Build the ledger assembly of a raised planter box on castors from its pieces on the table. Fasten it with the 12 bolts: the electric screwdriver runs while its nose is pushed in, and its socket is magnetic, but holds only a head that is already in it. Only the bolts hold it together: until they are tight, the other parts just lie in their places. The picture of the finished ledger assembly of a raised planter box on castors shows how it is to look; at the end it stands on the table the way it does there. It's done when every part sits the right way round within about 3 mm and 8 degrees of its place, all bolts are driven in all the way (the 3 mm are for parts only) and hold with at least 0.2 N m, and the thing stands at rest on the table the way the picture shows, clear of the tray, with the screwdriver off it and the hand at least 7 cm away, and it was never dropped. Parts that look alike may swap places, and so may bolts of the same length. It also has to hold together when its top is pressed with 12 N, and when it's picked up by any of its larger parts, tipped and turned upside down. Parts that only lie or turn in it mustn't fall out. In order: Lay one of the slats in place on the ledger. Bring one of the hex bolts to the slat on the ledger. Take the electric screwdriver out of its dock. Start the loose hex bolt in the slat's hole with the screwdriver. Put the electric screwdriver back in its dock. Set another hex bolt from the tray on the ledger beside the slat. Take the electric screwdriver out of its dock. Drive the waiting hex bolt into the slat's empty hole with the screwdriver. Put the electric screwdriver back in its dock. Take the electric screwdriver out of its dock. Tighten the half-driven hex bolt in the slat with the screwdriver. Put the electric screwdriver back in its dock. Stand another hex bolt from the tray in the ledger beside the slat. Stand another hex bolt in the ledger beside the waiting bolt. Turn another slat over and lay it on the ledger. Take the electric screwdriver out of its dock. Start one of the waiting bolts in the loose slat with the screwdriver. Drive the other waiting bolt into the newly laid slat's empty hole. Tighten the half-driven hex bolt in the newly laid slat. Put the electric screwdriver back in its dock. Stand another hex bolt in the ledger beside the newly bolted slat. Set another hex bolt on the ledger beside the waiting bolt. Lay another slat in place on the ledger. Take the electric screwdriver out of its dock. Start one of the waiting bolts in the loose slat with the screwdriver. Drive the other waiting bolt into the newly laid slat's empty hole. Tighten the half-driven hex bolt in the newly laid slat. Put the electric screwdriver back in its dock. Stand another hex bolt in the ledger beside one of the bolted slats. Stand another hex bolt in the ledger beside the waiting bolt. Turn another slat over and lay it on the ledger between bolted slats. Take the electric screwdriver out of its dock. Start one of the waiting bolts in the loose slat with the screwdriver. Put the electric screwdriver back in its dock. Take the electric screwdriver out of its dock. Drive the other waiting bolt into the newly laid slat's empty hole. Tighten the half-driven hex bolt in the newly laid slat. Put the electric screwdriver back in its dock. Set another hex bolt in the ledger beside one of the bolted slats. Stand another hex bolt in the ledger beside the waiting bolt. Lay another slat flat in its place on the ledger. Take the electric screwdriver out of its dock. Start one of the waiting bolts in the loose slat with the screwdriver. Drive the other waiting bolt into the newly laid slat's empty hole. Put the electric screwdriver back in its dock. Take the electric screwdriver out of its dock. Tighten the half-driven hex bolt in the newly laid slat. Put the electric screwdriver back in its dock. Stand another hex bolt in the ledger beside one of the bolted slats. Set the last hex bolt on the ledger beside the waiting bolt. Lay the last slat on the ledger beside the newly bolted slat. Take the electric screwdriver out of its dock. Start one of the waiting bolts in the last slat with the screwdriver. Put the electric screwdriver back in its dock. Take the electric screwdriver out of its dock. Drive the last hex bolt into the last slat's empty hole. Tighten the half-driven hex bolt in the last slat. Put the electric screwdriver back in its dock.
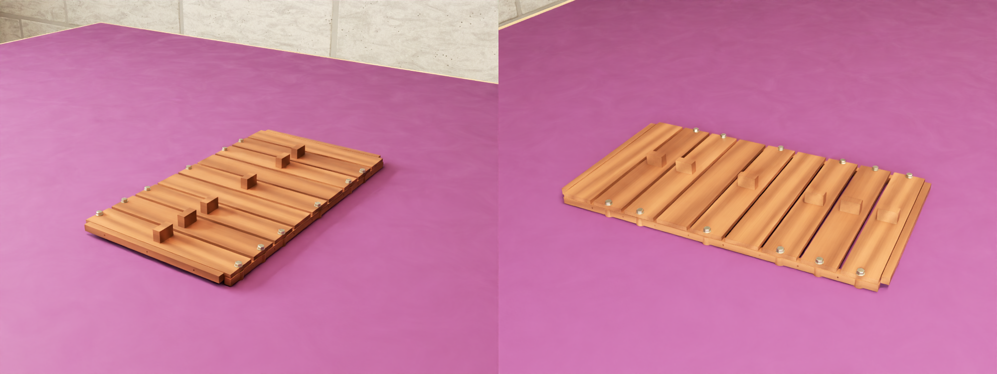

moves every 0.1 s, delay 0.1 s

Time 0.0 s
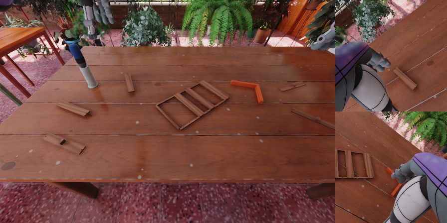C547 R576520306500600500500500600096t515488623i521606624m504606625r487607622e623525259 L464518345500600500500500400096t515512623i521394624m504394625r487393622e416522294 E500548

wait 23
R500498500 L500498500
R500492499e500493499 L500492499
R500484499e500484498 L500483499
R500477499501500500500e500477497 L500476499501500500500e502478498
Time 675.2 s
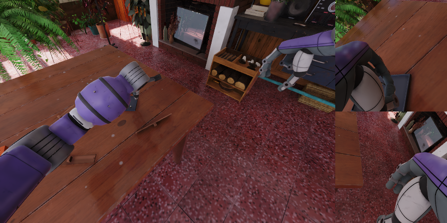C550 R577551331500600500478500598048t515515624i524578625m506578625r490540566e624538255 L464602365494600506554508417000t518460605i520446607m506455563r490457556e430569286 E499550

L523499496500519499500
L522499495499519500500
L523499496499519500500e496496501
L523498497500519499500
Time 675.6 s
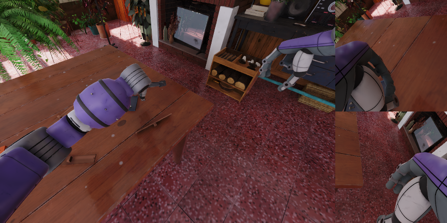C550 R577551331500600500478500598048t515515624i524578625m506578625r490540566e624538255 L475601363497600507526508404000t518460605i520446607m506455563r490457556e429570285 E499550

L523497497500518499500
L522496496500518500500
L523496496500519500500
L523496496499519499500i500503499
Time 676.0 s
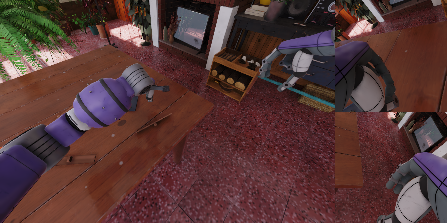C550 R577552331500600500478500598048t515515624i524578625m506578625r490540566e624538255 L485600362499600508498508400000t518459605i520446607m506455563r490457556e428568286 E499550

L523497496499519499500
L522498496500518500500t500496498
L524497496500519500500
L525496496500519499500
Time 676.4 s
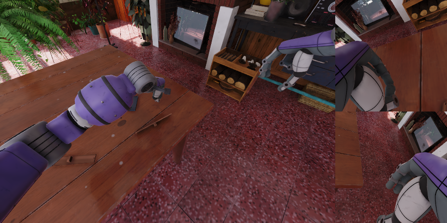C550 R577552331500600500478500598048t515515624i524578625m506578625r490540566e624538255 L494599360501600507474507404000t518460605i519447607m506455563r490457556e429567287 E499550

L523496497500518499500
L523497497499519500500t501496498
L523497497499519500500e508490509
L523497497500518499500
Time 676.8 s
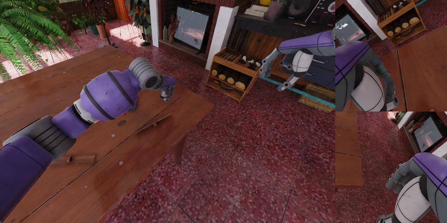C550 R577552331500600500478500598048t515515624i524578625m506578625r490540566e624538255 L506597359503600506445507417000t518459605i519447607m506455562r490457556e433564290 E499550

L522496496500518499500
L520497496500517500500
L516497497500513500500
L511498498500509499500
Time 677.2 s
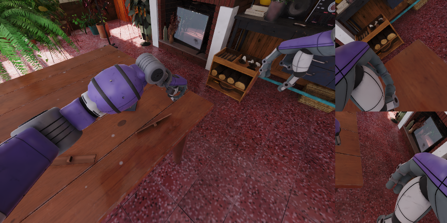C550 R577552331500600500478500598048t515515624i524578625m506578625r490540566e624538255 L515596357504600505425507434000t518459605i519447607m506455562r490457556e437561294 E499550

L505499499
hold
L500500500
hold
hold
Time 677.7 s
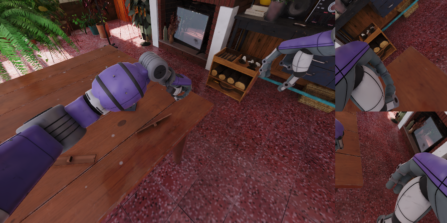C550 R577552331500600500478500598048t515515624i524578625m506578625r490540566e624538255 L518595356505600505420507440000t518459605i519447607m506455562r490457556e439560294 E499550

hold
B499503502
B498505504
B497508506
B496510508
B495512509
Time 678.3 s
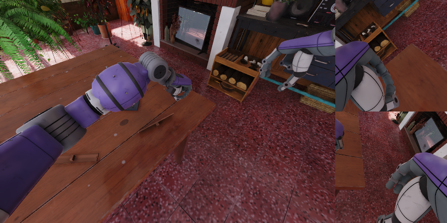C550 R577552331500600500478500598048t515515624i524578625m506578625r490540566e623538255 L518595356505600505420507440000t518459605i519447607m506455562r490457556e438560294 E499550

B495514511
B494517513
Lt500496498 B493519515
B492521516
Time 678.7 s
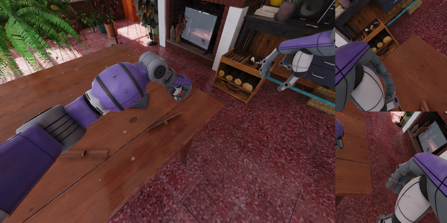C550 R577552331500600500478500598048t515515624i524578625m506578625r490540566e624538255 L518595356505600505420507440000t518459605i519447607m506455562r490457556e439560294 E499550

B491523517
B490525519
B489526521
B488528522
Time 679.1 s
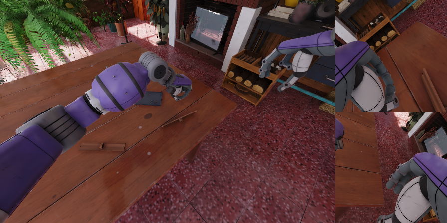C550 R577552331500600500478500598048t515515624i524578625m506578625r490540566e624538255 L518595356505600505420507440000t518459606i519446607m506455562r490457556e439560294 E499550

B488530523
B488532524
B487533526
B486534527
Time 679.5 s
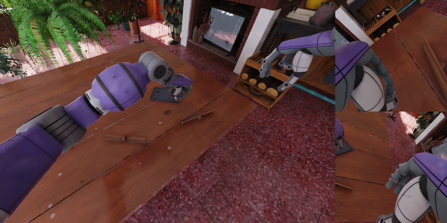C550 R577552331500600500478500598048t515515624i524578625m506578625r490540566e624538255 L518595356506600505420507440000t518459606i519446607m506455562r490457556e439561294 E499550

B485535528
B485537529
B485538529
B484539530
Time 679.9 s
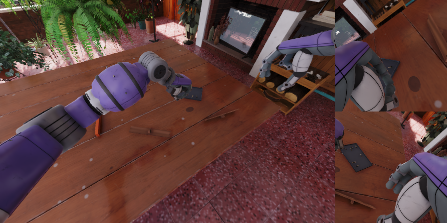C550 R577552331500600500478500598048t515515624i524578625m506578625r490540566e624538255 L518595356506600505420507440000t518459606i519447607m506455562r490457556e439561294 E499550

B484539530
B484540531
B484540531
B483540532
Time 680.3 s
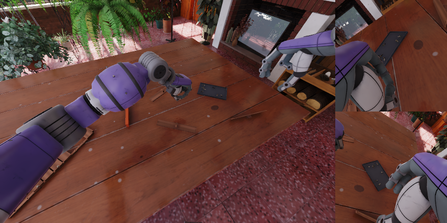C550 R577552331500600500478500598048t515515624i524578625m506578625r490540566e624538255 L518595356506600505420507440000t518459606i519447607m506455562r490457556e439561294 E499550

B483541532
B483541532
B484540531
B484540531
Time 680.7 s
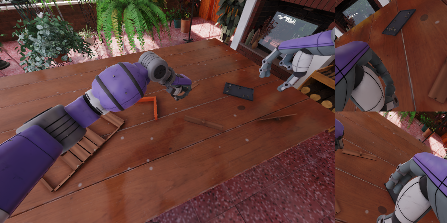C550 R577552331500600500478500598048t515515624i524578625m506578625r490540566e624538255 L518595356506600505420507440000t518459606i519447607m506455562r490457556e439561294 E499550

B484539530
B484540530
B485539530
B485538530
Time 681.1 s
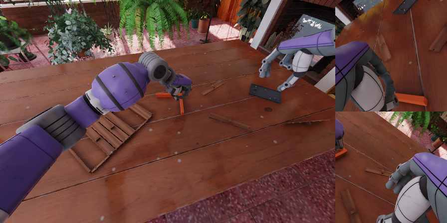C550 R577552331500600500478500598048t515515624i524578625m506578625r490540566e624538255 L518595356506600505420507440000t518459606i519447607m506455562r490457556e439561294 E499550

B485535528
B486534527
B486534526
B487534526
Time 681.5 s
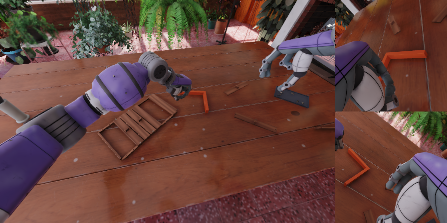C550 R577552331500600500478500598048t515515624i524578625m506578625r490540566e622538255 L518595356506600505420507440000t518459606i519447607m506455562r490457556e436561293 E499550

B487532524
B488530523
B489527522
B490526521
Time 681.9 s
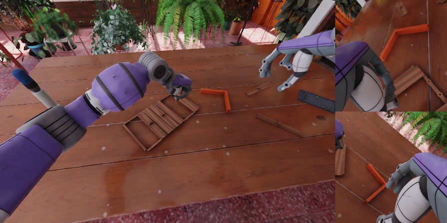C550 R577552331500600500478500598048t515515624i524578625m506578625r490540566e624538255 L518595356506600505420507440000t518459606i519447607m506455562r490457556e439560294 E499550

B491524519
B491522517
B492521516
B493519514
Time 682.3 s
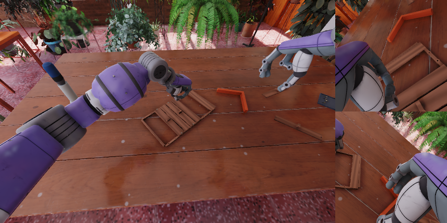C550 R577552331500600500478500598048t515515624i524578625m506578625r490540566e623538255 L518595356506600505420507440000t518459606i519447607m506455562r490457556e437560293 E499550

B494517513
B494514511
B495512509
B496509507
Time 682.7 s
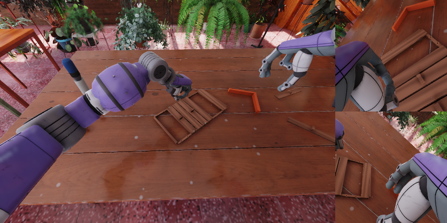C550 R577552331500600500478500598048t515515624i524578625m506578625r490540566e624538255 L518595356506600505420507440000t518459606i519447607m506455562r490457556e439560294 E499550

B497507505
B498505504
hold
hold
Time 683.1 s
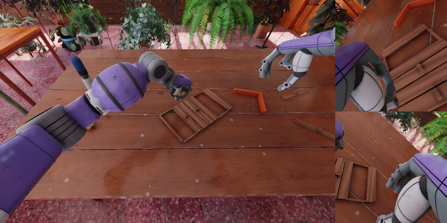C550 R577552331500600500478500598048t515515624i524578625m506578625r490540566e624538255 L518595356506600505420507440000t518459606i519447607m506455562r490457556e439561294 E499550

hold
hold
hold
hold
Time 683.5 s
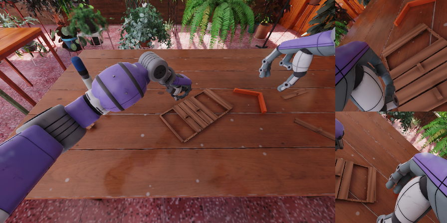C550 R577552331500600500478500598048t515515624i524578625m506578625r490540566e624538255 L518595356505600505420507440000t518459606i519447607m506455562r490457556e439560294 E499550

hold
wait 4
L500499500
L500497500
L500499500
